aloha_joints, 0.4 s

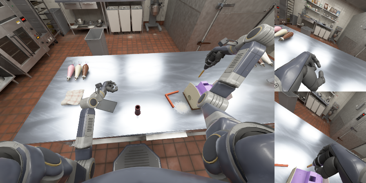R joints 37 65 3 69 17 -101 -23, 561 -501 313, 2 2 -100, 99 -14 1, 27, tips 15 27 124, 23 69 125, 6 69 124, -10 43 56, -22 41 51. L joints 56 7 -56 103 35 -46 40, 546 109 158, 37 -79 -50, -90 -43 0, 4, tips 18 -33 106, 18 -60 108, 7 -44 74, -10 -40 66, -21 -39 59. Torso joints 582. Base. Camera 108 -7 675, 59 -4 -80, -7 -100 0
[0.975, 0.116, -0.973, 1.797, 0.608, -0.795, 0.701, 0.04, 0.018, -0.033, 0.106, 0.018, -0.060, 0.108, 0.007, -0.044, 0.074, -0.010, -0.040, 0.066, -0.021, -0.039, 0.059, 0.651, 1.130, 0.057, 1.211, 0.299, -1.759, -0.399, 0.29, 0.015, 0.027, 0.124, 0.023, 0.069, 0.125, 0.006, 0.069, 0.124, -0.010, 0.043, 0.056, -0.022, 0.041, 0.051, 0.582, 0.000, 0.000, 0.000]

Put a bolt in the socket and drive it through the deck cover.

[0.976, 0.115, -0.972, 1.797, 0.610, -0.796, 0.700, 0.03, 0.018, -0.033, 0.106, 0.018, -0.060, 0.108, 0.007, -0.044, 0.074, -0.010, -0.040, 0.065, -0.021, -0.039, 0.060, 0.795, 1.268, 0.097, 0.910, 0.332, -1.646, -0.563, 0.13, 0.018, 0.056, 0.113, 0.021, 0.054, 0.120, 0.006, 0.055, 0.119, -0.010, 0.043, 0.056, -0.021, 0.041, 0.052, 0.583, 0.000, 0.000, 0.000]
